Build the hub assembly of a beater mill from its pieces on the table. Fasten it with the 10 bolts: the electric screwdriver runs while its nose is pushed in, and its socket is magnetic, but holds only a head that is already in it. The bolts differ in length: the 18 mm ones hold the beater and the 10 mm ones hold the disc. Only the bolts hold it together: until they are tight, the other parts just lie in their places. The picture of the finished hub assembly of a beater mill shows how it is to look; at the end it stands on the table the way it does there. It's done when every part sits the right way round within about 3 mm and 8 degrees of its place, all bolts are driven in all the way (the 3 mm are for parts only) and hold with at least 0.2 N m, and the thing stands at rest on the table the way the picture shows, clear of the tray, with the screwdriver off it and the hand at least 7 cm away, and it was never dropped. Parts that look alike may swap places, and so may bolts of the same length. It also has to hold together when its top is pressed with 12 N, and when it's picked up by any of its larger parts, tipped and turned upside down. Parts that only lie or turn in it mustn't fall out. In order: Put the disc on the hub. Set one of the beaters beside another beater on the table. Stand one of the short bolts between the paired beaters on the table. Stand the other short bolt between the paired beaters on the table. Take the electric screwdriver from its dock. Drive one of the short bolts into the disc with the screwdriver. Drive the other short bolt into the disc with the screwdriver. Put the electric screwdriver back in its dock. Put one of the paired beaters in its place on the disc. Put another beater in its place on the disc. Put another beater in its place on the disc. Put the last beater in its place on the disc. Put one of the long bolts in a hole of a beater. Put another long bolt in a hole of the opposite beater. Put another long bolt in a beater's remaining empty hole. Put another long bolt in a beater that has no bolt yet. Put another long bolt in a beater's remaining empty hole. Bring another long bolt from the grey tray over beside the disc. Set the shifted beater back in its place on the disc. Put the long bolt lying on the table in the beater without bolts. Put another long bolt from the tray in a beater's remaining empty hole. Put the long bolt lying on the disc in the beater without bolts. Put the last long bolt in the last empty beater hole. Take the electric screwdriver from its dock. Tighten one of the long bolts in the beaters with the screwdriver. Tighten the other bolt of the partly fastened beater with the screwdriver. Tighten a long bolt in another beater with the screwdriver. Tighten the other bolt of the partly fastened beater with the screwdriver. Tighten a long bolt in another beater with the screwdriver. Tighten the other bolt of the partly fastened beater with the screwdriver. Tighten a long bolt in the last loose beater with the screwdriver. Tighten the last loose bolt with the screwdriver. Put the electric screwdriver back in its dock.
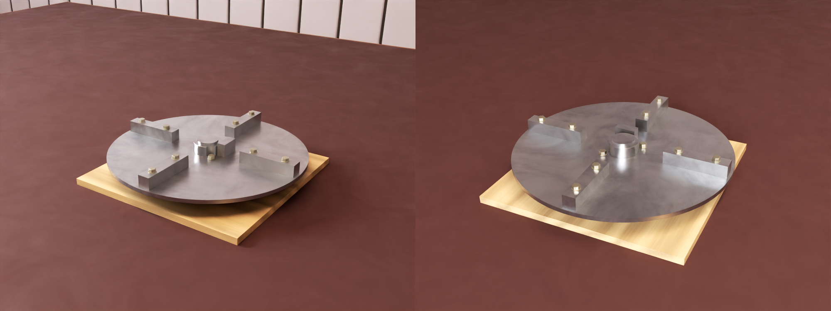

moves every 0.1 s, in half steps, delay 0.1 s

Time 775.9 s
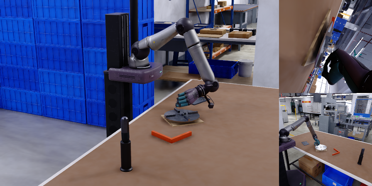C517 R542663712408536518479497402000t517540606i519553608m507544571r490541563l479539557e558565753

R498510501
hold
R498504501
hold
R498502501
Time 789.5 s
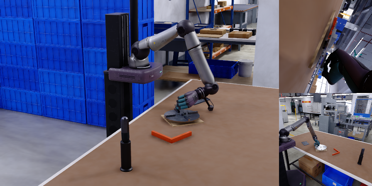C517 R542666712408536518479497402000t517541606i519551607m507543571r490541563l479539557e559567752

hold
hold
hold
hold
hold
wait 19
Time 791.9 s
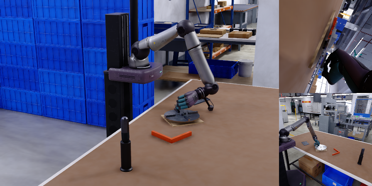C517 R542666712408536518479497402000t517541606i519551607m507543571r490541563l479539557e559567752

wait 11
R497498499
R499496498
hold
R500494500
R498492501
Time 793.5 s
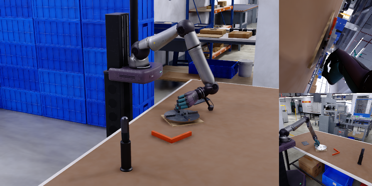C517 R542666712408536518479497402000t517540606i519551607m507543571r490541563l479539557e558567752

R498488501
R498486501
R497482499
R497478499
R497476499e498484511
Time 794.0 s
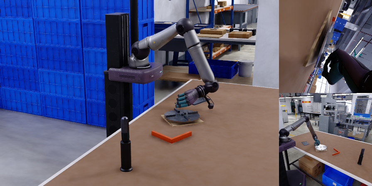C517 R542663712408536518479497402000t517541606i519551607m507543571r490541563l479539557e558565752

R500480500
R500488500
R498494501
hold
R498498501
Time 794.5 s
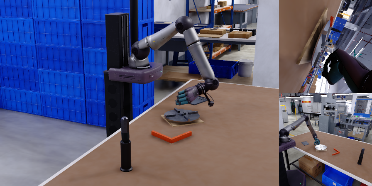C517 R542660712408536518479497402000t517540606i519551607m507543571r490541563l479539557e557563754

hold
hold
hold
hold
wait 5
R497498502
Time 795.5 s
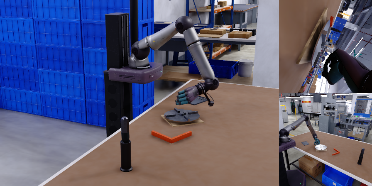C517 R542660712408536518479497402000t517541606i519551607m507543571r490541563l479539557e557562754

R495496503
R489494509
R481490518
R472490526
R465492531
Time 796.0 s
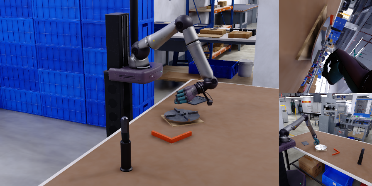C517 R540659714408536518479497402000t517540606i519551607m507543571r490541563l479539557e556561754

R465496531
R469500526
R476504521
R479506519
R484508516
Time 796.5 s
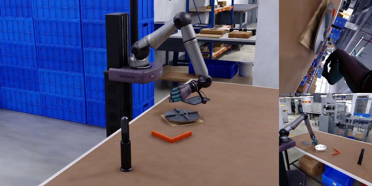C517 R533659719408536518479497402000t517541606i519551607m507543571r490541563l479539557e555557756

R488508511
R492506506
hold
hold
hold
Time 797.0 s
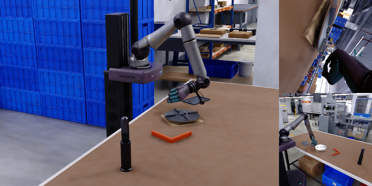C517 R532660721408536518479497402000t517540606i519551607m507543571r490541563l479539557e555557756

hold
hold
hold
hold
hold
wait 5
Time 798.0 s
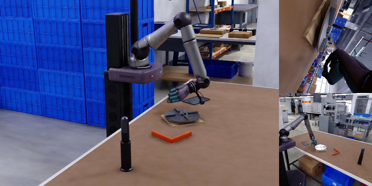C517 R532660721408536518479497402000t517540606i519551607m507543571r490541563l479539557e555557756

hold
hold
hold
hold
hold
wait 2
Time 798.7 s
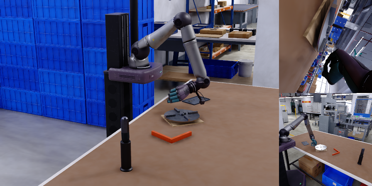C517 R532660721408536518479497402000t517541606i519551607m507543571r490541563l479539557e555557756

hold
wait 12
R498494501
R499488503498500497500
R499480506494502492500
R497476507490504485500
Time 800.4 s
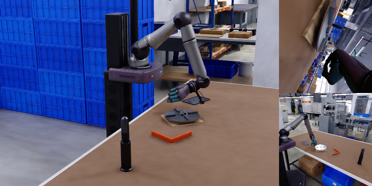C517 R532659721409536518479497402000t517540606i519551607m507543571r490541563l479539557e554557756

R497476509486508478500
R495482511479510473500
R496488512477512470500
R497494514476512468500
R500498514478512467500
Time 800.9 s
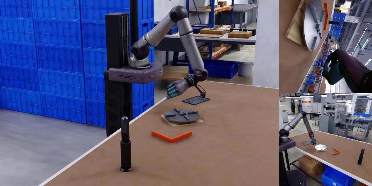C517 R531656723417553518473489404000t517540606i519551607m507543571r490541563l479539557e549548760

R502500513478514467500
R502504513480514467500
R502504513480514467500
R503506512480516467500
R503508512480516467500
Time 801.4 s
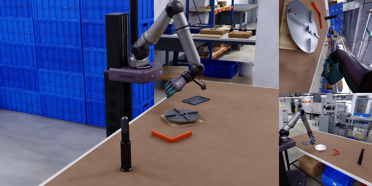C517 R533657726435574515459482410000t517541606i519551607m507543571r490541563l479539557e544541763

R505510511480518467500
R505510511480518467500
R507510510482518466500
R507512510482518466500
R507514510483518468500
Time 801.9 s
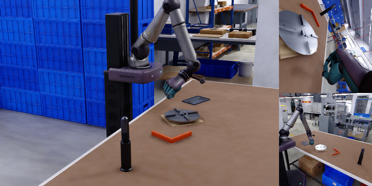C517 R535660728457590509443481420000t517540606i519551607m507543571r490541563l479539557e540537766

R507514510483520468500
R507516510484520470500
R508518509483520468500
R507522510486520468500
R506524508486520468500
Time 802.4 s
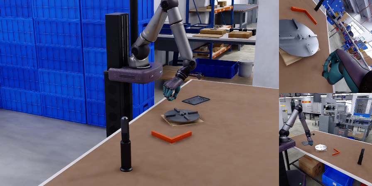C517 R538664730482598501428487432000t517540606i519551607m507543571r490541563l479539557e538535768

R504526507487520470500
R504526507488518475500e514506507
R503526505491514480500
R502524503494508487500
R501520502497504492500
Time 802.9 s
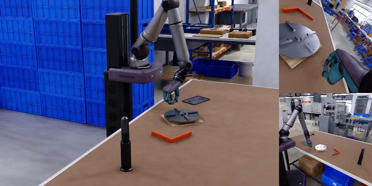C517 R540670731502600492418498443000t517540606i519551607m507543571r490541563l479539557e540535769

R498514501
R497508502
hold
R498500501
hold
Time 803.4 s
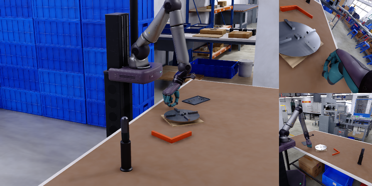C517 R541673732505599491417500445000t517541606i519551607m507543571r490541563l479539557e542537769

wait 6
R500504500
R500508500
R500512500
R498516501
R498516501
R500512500
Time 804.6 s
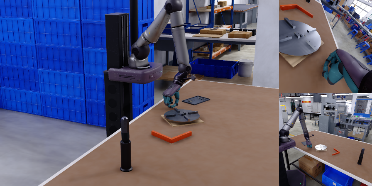C517 R541675732505599491417500445000t517541606i519551607m507543571r490541563l479539557e544539768

R500508500
hold
R498504501
R498502501
hold
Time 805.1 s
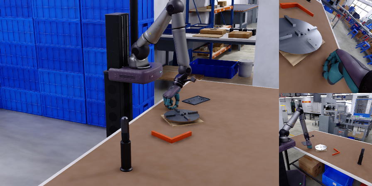C517 R541677732505599491417500445000t517540606i519552607m507543571r490541563l479539557e545540767

hold
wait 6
Ri500499500
R498500501t500498500i500502500
Rt500497500i500503500
Rt500497500
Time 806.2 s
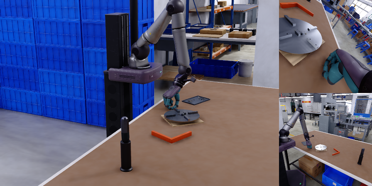C517 R541677732505599491417500445000t518540606i519552608m507543571r490541563l479539557e546541767

Ri499503500m500500501r500500501l500500501
Rm500500502r500499502l500500502
Rm500500503r500499502
Rr500500502
R498494501r500500501l500500501
R498488501
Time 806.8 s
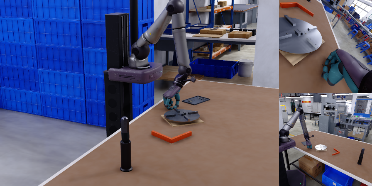C517 R541677732505599491417500445000t517537606i519557608m507543573r490540565l479539559e546541767

R497482499m500500501
R499480503
R502484513
R503488519
R501494516
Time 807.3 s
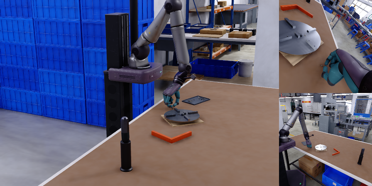C517 R541674733505599491417500445000t517537606i519557608m507543574r490540566l479539559e543538769

hold
hold
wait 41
R499502498500502500500
R497506495500506500500
R496510491500508500500
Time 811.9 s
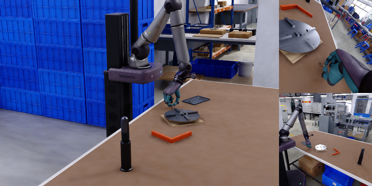C517 R542673734505599491416500445000t517537606i519557608m507543574r490540566l479539559e543537770

R494514487500510500500
R495516489500510500500
R496514493
R498510497
R499508498
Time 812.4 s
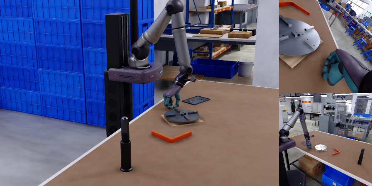C517 R541677732504599491413499451000t517537606i519557608m507543574r490540566l479539559e545540767

hold
R498502501
hold
Ri500501501
hold
hold
hold
hold
hold
hold
Ri499501501
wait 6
R497498499t500504501i500496501
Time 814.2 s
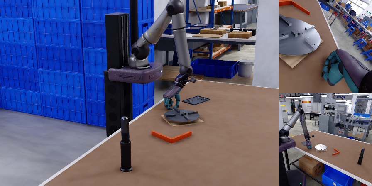C517 R541677732504599491413499451000t517537606i518557608m507543574r490540566l479539559e546541766

Ri501495500
Ri501495500
Rt500500499i500499499
R500500500m500500498r500500499l500500499
Rm500500497r500500498l500500498
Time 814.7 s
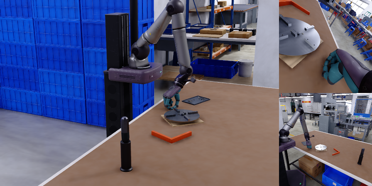C517 R541677732504599491413499451000t517539607i519554608m507543574r490540566l479539559e545541766

Rt500502499i500498499
R498496501m500500498r500500498
R498494501l501500499
R498492501
R500488500
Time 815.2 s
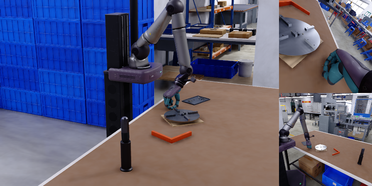C517 R541677732504599491413499451000t517540606i519553608m507544571r490540563l479539557e545541766

R497484499
R497478499
R497474502
R497474502
R497484502
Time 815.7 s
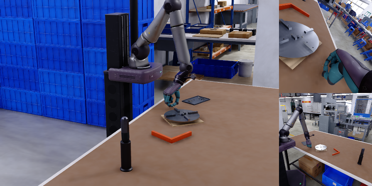C517 R541672732505599491413499451000t517540606i519553608m507543571r490540563l479539557e542538768

hold
hold
hold
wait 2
Rt501501500
hold
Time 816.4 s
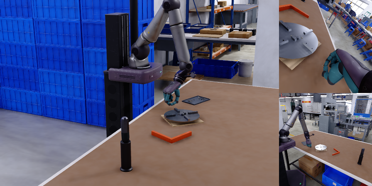C517 R541671733504599491413499451000t517540606i519553608m507543571r490540563l479539557e540536768

hold
hold
hold
hold
Ri500499500
hold
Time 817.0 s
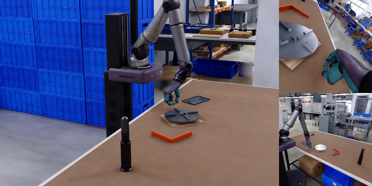C517 R541671733504599491413499451000t518540606i519553608m507543571r490540563l479539557e540536768

hold
hold
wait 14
Rt499501499
hold
hold
